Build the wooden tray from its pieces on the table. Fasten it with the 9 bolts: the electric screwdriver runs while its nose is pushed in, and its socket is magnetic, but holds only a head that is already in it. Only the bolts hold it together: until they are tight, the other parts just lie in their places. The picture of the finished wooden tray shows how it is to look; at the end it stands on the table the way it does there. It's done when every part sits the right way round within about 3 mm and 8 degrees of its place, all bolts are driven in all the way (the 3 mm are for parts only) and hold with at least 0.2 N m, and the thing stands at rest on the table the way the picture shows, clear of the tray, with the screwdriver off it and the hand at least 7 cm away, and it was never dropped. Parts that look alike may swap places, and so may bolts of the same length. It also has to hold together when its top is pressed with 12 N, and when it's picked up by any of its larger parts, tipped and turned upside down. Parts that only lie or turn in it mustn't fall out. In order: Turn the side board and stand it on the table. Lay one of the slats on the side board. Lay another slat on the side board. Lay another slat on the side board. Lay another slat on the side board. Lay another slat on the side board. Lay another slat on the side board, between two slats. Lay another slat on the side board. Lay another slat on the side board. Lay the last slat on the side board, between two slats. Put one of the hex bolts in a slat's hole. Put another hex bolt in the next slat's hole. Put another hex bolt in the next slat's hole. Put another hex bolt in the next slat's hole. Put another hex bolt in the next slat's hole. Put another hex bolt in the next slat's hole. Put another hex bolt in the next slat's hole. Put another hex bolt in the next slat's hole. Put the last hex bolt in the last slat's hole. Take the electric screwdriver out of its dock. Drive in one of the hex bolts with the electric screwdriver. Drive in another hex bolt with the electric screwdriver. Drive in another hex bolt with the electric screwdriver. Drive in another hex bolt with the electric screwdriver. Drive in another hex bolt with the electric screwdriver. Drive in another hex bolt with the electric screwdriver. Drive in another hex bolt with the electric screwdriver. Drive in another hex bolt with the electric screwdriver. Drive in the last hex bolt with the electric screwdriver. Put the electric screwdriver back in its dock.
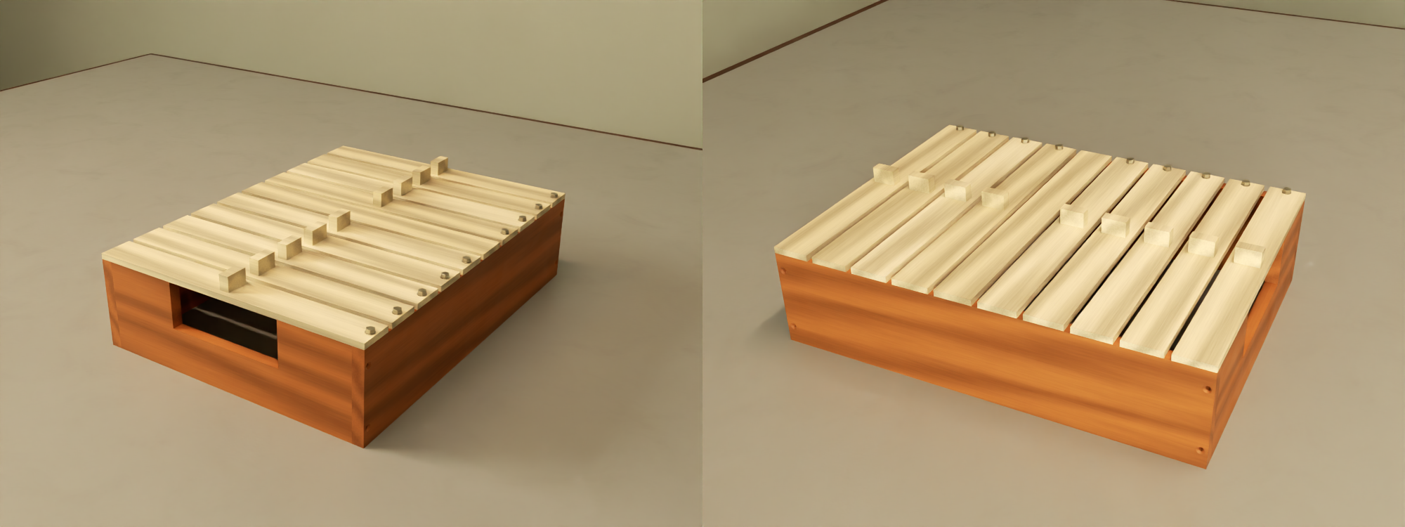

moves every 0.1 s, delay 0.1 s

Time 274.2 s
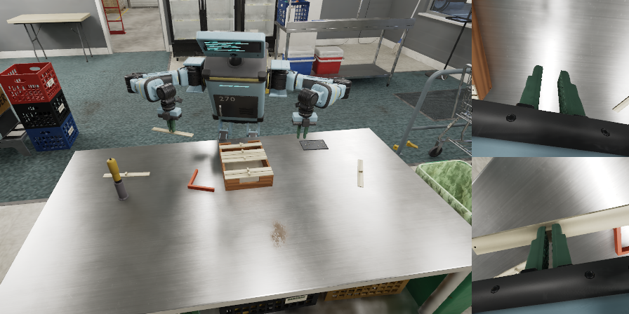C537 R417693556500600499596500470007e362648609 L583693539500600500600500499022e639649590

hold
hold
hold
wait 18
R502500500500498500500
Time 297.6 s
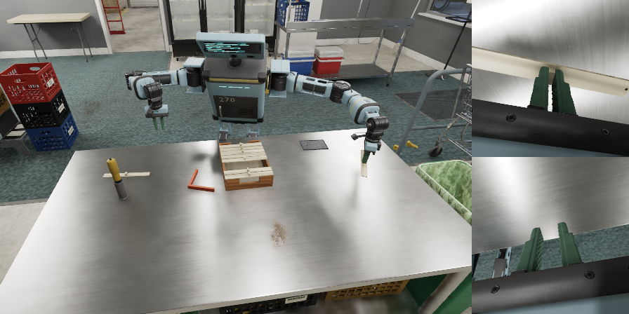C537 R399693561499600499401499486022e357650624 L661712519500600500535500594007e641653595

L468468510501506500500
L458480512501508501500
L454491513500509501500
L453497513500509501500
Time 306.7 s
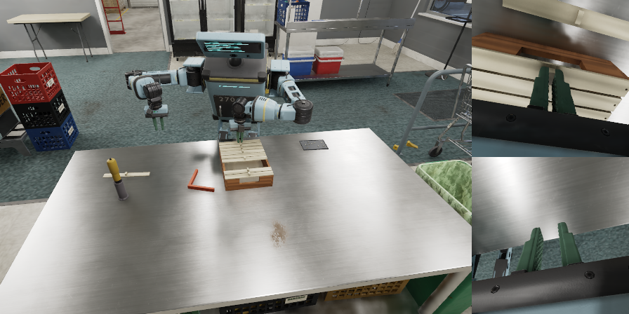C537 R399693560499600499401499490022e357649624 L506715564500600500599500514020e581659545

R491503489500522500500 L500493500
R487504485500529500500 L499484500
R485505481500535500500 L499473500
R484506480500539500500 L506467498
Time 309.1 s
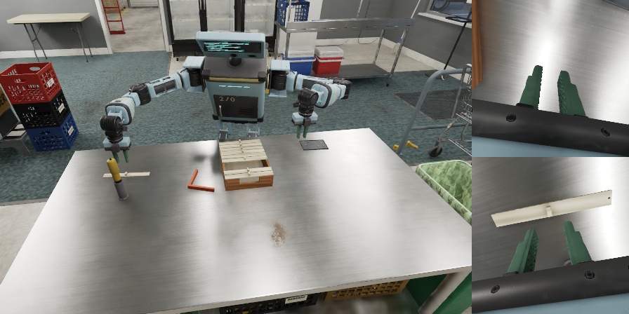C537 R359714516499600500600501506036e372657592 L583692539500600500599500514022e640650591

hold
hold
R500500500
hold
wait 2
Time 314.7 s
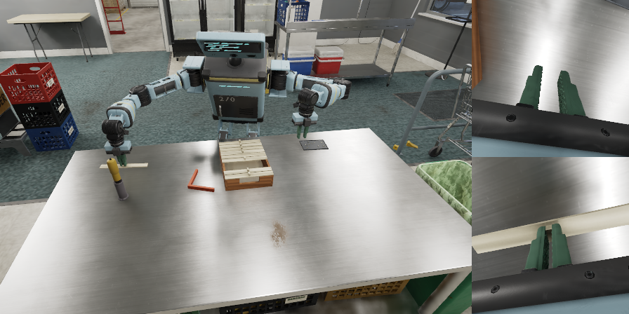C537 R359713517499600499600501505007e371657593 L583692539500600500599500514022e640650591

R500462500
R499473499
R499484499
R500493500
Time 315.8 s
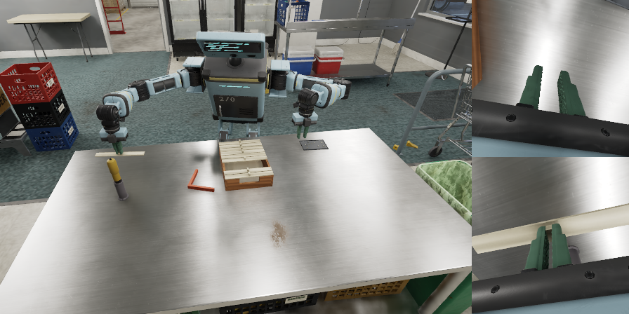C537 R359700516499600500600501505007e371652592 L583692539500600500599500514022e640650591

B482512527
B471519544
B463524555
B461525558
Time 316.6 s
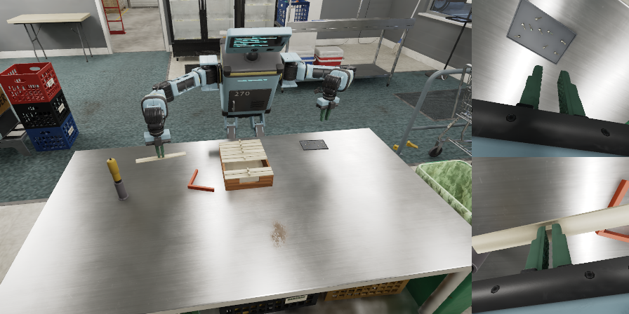C537 R414699509499600499596501530007e407652585 L626692587500600499592501539022e667650650

hold
hold
hold
hold
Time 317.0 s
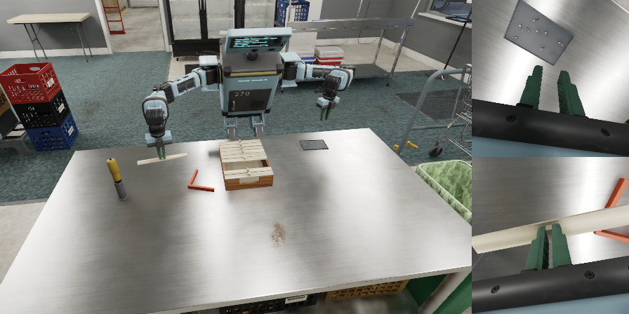C537 R413700508499600500596501529007e406652584 L624692585500600500592500538022e666650649

hold
hold
hold
hold
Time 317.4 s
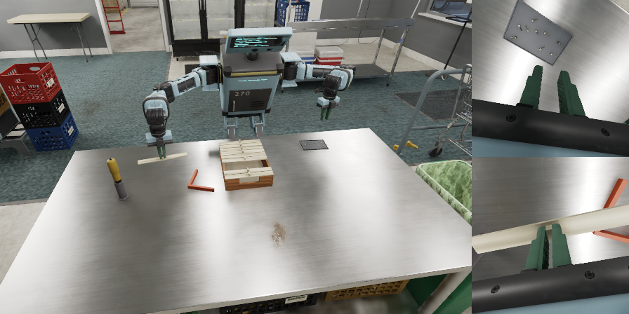C537 R413700508499600500596501529007e406652584 L624692585500600500592500538022e667650649

hold
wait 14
R501500500
R505500500
R512500500
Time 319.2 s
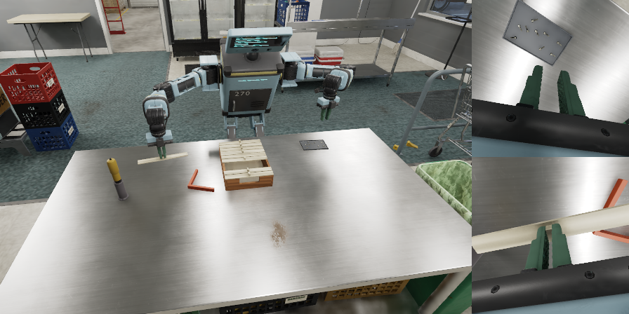C537 R413700508499600500596501529007e406652584 L625692586500600500592500538022e667650649

R522500501500501500500
R532500503500502500500
R539499504500502500500
R544499505500502500500
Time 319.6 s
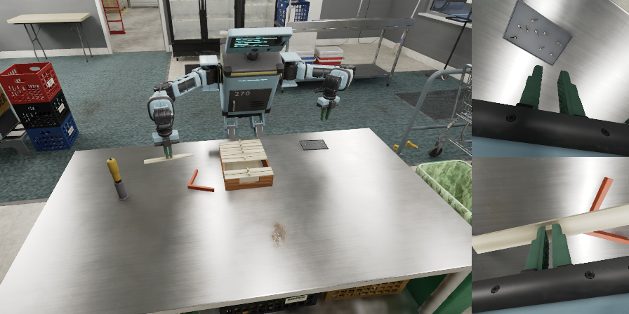C537 R425700509499600499596501528007e408653583 L625692586500600500592500538022e667650649

R547499506501502500500
R550498506501502500500
R550497505500502500500
R549497505500502499500
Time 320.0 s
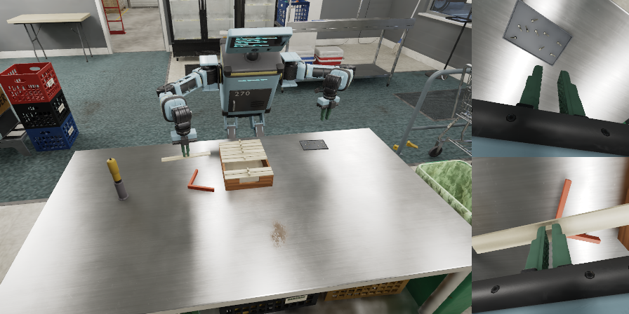C537 R446699511499600499597501525007e414654579 L625692585500600500592500538022e667650649

R547497505500502499500
R547497504500502500500
R548498504500502500500
R549499505500502500500
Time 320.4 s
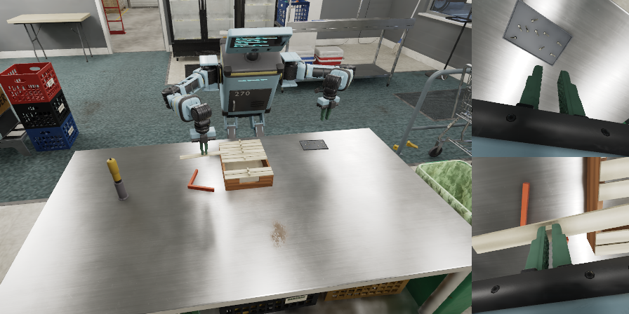C537 R467698513499600499598501521007e423654573 L625692586500600500592500538022e667650649

R548499505500502500500e528497488
R547500505500502500500
R547499505500502499500
R548499505500502499500
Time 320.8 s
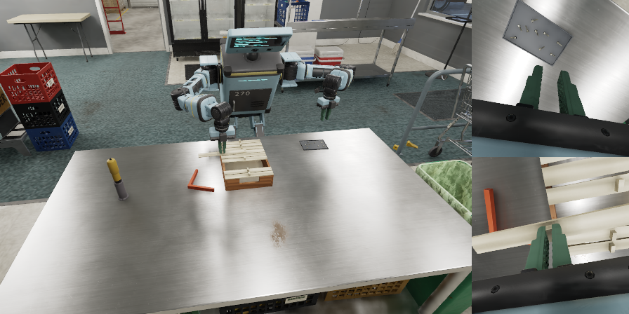C537 R489698515499600499598501518007e437653568 L625692586500600500592500538022e667650649

R547501504500503500500
R544507505
R532521504500501500500
R519533502
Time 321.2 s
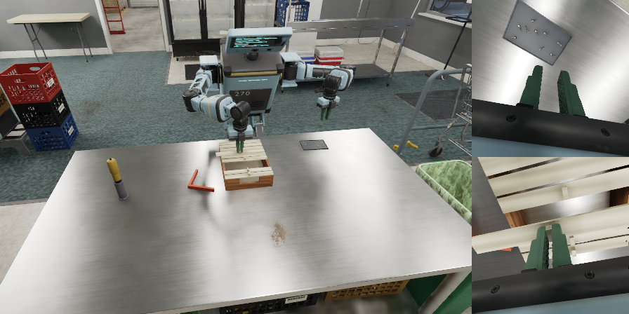C537 R509700517499600499599501515007e451655566 L625692586500600500592500538022e667650649

R508529501
R502517500
R501509500
R501505500
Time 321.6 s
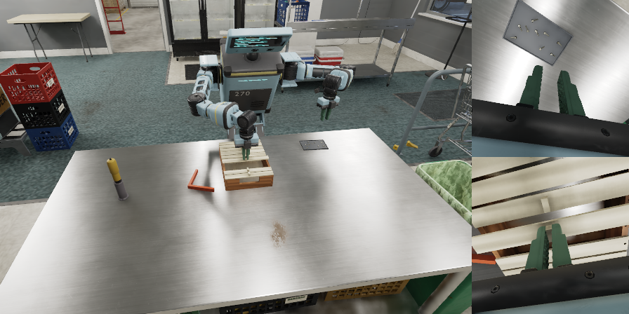C537 R512710517500600499599500515007e452660566 L625692585500600500592500538022e667650649

hold
hold
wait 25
R500501500
R500504500
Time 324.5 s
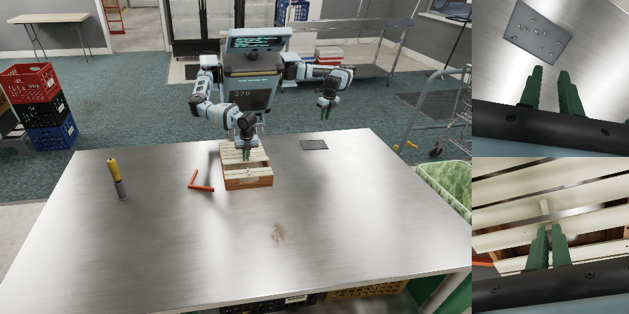C537 R512711517500600499599500515007e452660566 L625692586500600500592500538022e667650649

R500506500501501500500
R500506500
R500505500
R500504500
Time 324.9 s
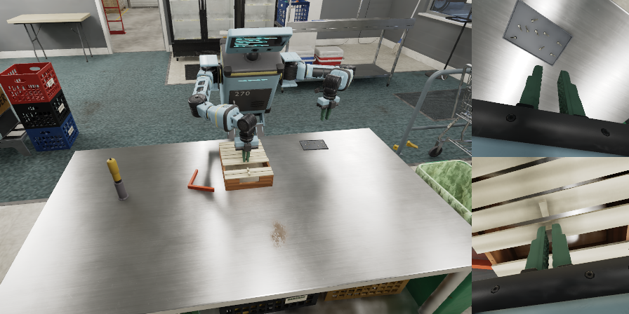C537 R512714517500600500599500514007e453661566 L625692585500600500592500538022e667650649

R501503500
R501503500
hold
hold
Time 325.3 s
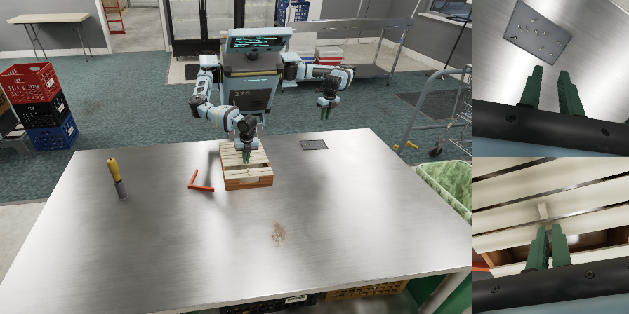C537 R512715517500600500599500514007e453662566 L625692586500600500592500538022e667650649

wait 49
R500501500500500500515
R500501500500500500513
hold
hold
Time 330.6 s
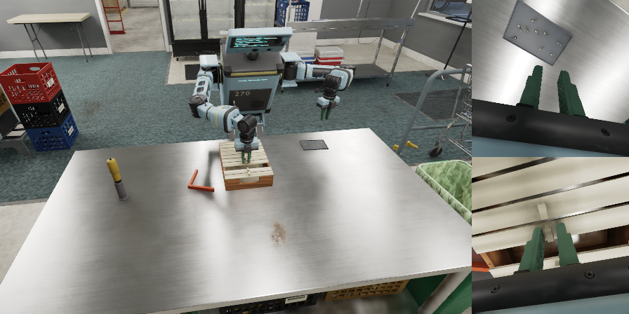C537 R512715517500600500599500514020e453662566 L625692586500600500592500538022e667650649

R500497500
R500492500
R500483500
R499473500500500500505
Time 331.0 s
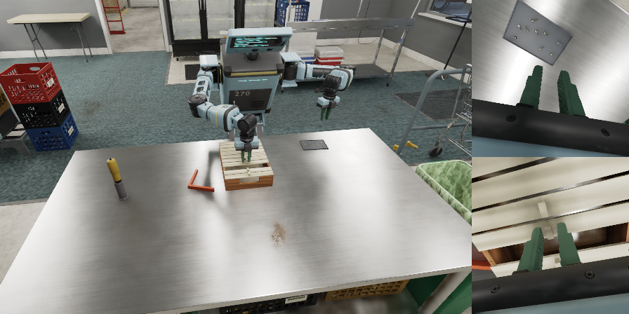C537 R512711517500600500599500514020e453660566 L625692585500600500592500538022e667650649

R499469509500500500504
R499472524
R499484536
R499496543
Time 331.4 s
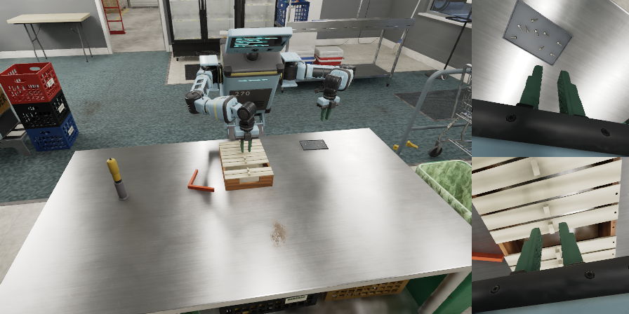C537 R512700527500600499599500514024e447656566 L625692586500600500592500538022e667650649

R498505547500500500505
R497507548
R497507547501500500506
R498506548e487504504
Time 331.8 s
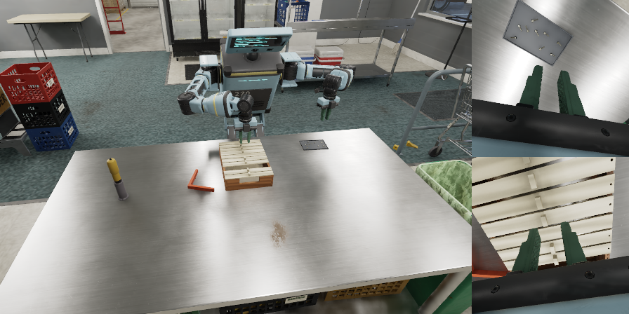C537 R511702547500600499599500514030e438659568 L625692586500600500592500538022e667650649

R498507548501501500500
R496508547
R496508547501500500505
R497507546
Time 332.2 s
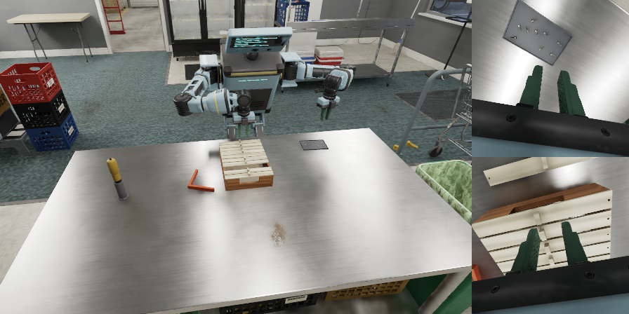C537 R510705568501600499599499513035e433662570 L625692586500600500592500538022e667650649

R498512541500500501500
R498521529
R499523517
R499517506
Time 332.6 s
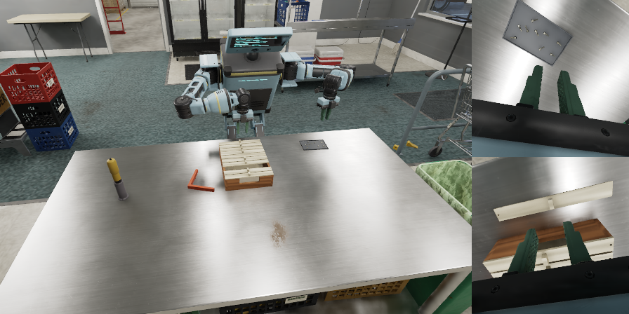C537 R509712581500600498599500513035e433667571 L625692586500600500592500538022e667650649

R500510501
hold
hold
R500500500
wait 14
R500502500500500500503
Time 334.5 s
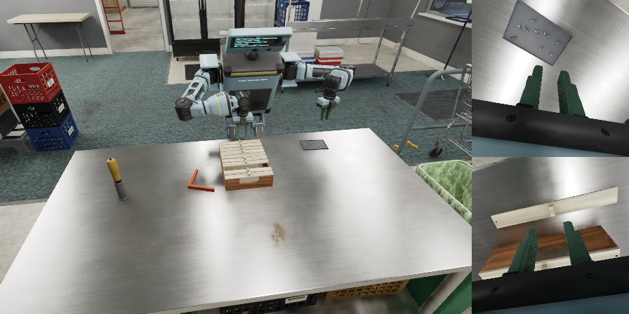C537 R509715581500600499599500513035e433669572 L625692586500600500592500538022e667650649

R501506500
R501513501500500500487
R501521502e499508503
R501527502500500500484
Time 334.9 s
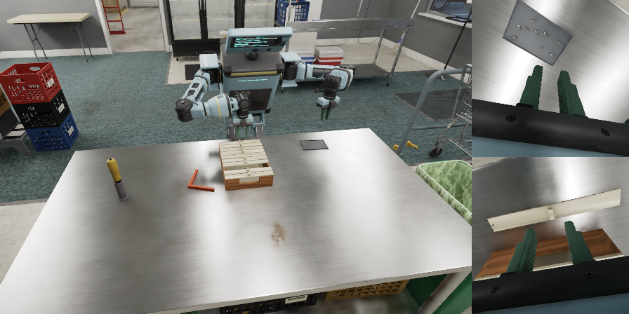C537 R510721582500600499599500513025e433671572 L625692586500600500592500538022e667650649

R501530501
R501526501
R501517500
R501510500
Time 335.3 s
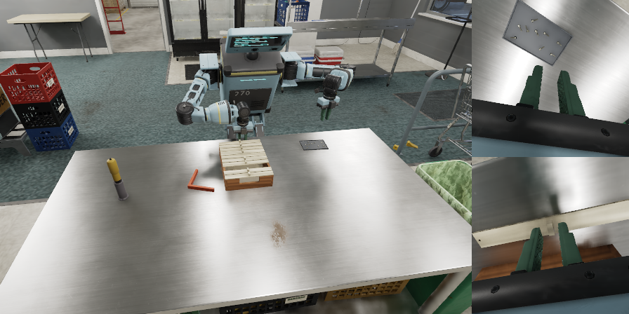C537 R510732582500600499599500513022e433677574 L625692586500600500592500538022e667649649

R501505500
R500503500
hold
hold
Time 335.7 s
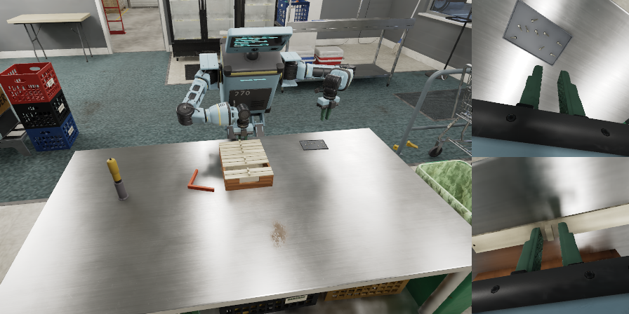C537 R510733582500600499599500513022e433678575 L625692586500600500592500538022e667649649

R500500501500500500478
hold
R500500500
hold
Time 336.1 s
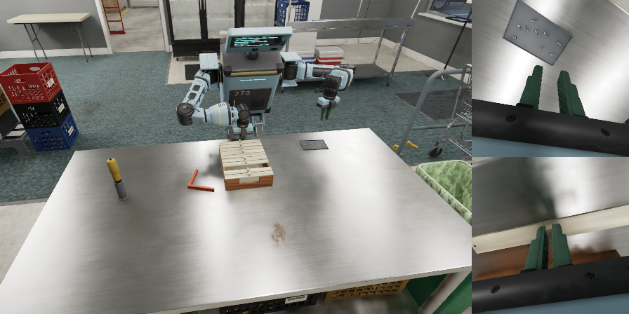C537 R510733582500600499599500513007e433678575 L625692586500600500592500538022e667649649

hold
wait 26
R500496500
R500491500
R500481500
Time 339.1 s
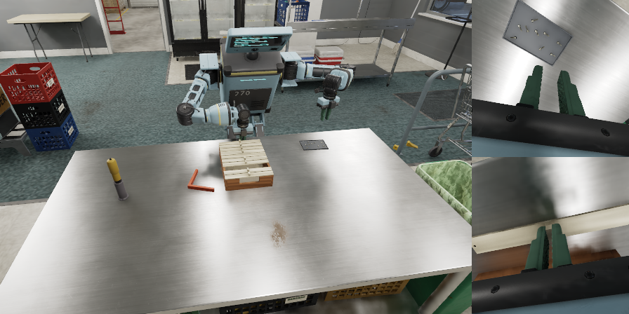C537 R510732582500600499599500513007e433677574 L625692586500600500592500538022e667649649

R500470499
R500460498500499500500e502477492
R501452498500497500500
R502452491501487500500
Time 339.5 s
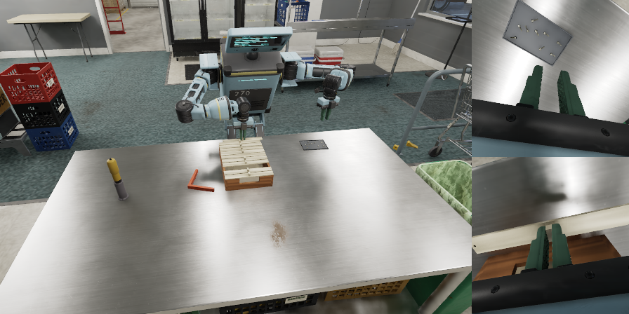C537 R510717582500600498599500515007e434668571 L625693586500600500592500538022e667650649

R503456480501474500500
R502467471500465500500
R501480467500460500500
R500490466500457500500
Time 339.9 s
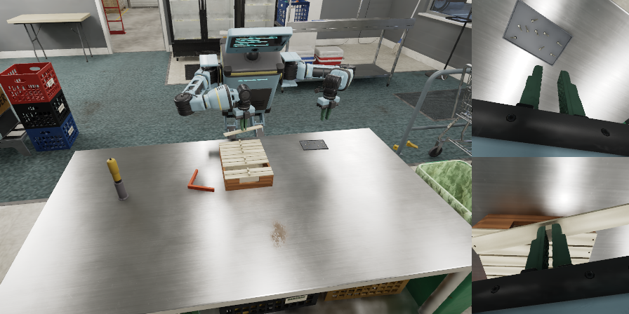C537 R511700572501600499584500554007e435659569 L625692586500600500592500538022e667650649

R501496466500456500500
R502498466499457500500
R503498465499457500500
R502498465500456500500
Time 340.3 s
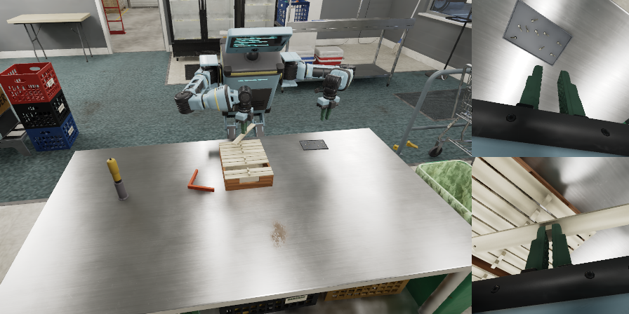C537 R511698557500600500534500594007e437657568 L625692586500600500592500538022e667650649

R502498465500456500500
R502498465499457499500
R503499466499456499500
R502499466500456500500
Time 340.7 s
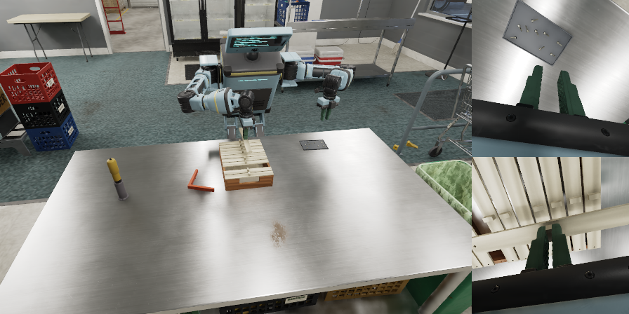C537 R512697541500600500468500595007e442655567 L625692586500600500592500538022e667650649

R503498466500456500500
R502498465499457500500
R501499466499458500500
R502500466499458500500
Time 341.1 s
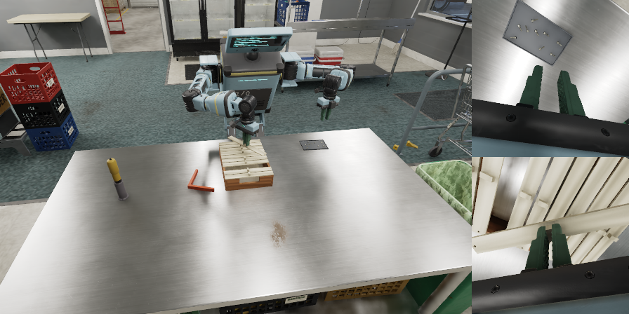C537 R513697526499600500417499555007e449653566 L625692585500600500592500538022e667650649

R502502467499458500500
R502511470500462500500
R502527475500469500500
R501534483499479500500
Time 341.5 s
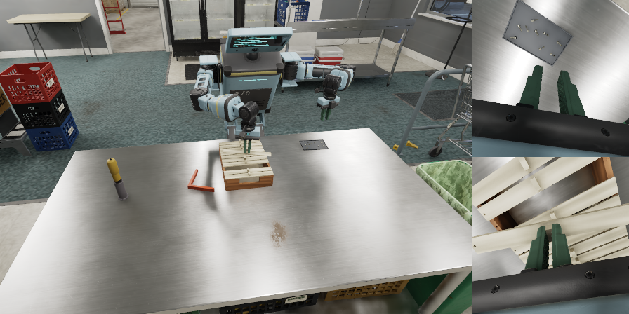C537 R514700512499600500400499499007e460653565 L625692586500600500592500538022e667650649

R500526493
R500515499
R500509501500499500500
R500505500
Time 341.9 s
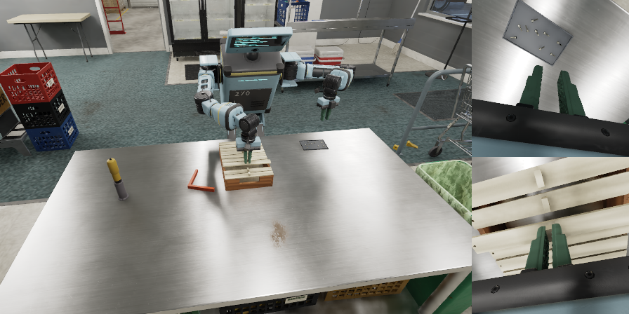C537 R514710509499600499401498486007e461657565 L625692586500600500592500538022e667650649

hold
R500501500
hold
hold
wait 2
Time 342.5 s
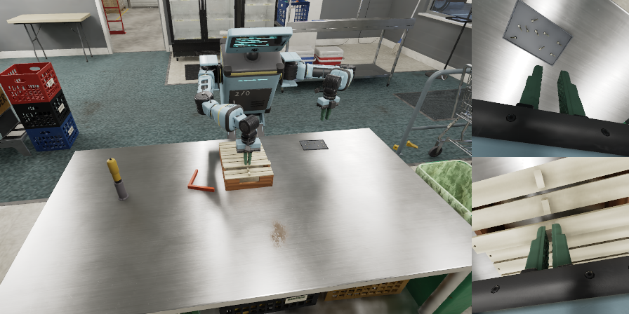C537 R514711509499600499401498485007e461657565 L625692586500600500592500538022e667650649

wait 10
R500502500
R499505500
R499507500500501499500
R499507500
R499506500501500500500
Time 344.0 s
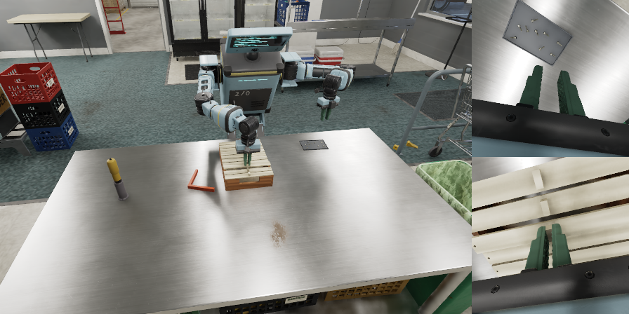C537 R513713509499600499401499486007e460659566 L625692586500600500592500538022e667650649

R500504500
R500503500500500500500
R500503500
hold
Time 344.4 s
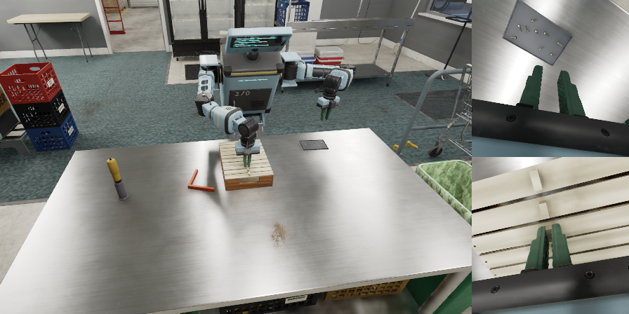C537 R513715509499600500401499486007e461659566 L625692586500600500592500538022e667650649

hold
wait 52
R500502500500500500514
hold
hold
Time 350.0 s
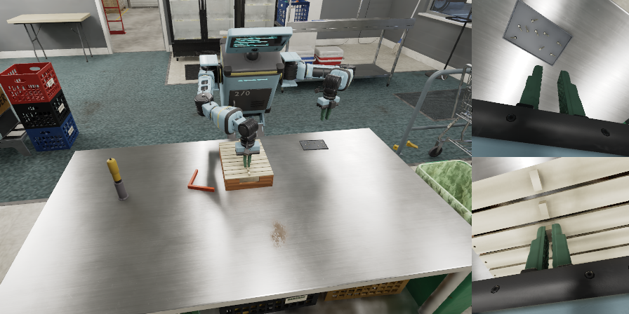C537 R513716509499600500401499486019e461659566 L625692586500600500592500538022e667650649

hold
R500499500
R500494500
R499486500
R499475500
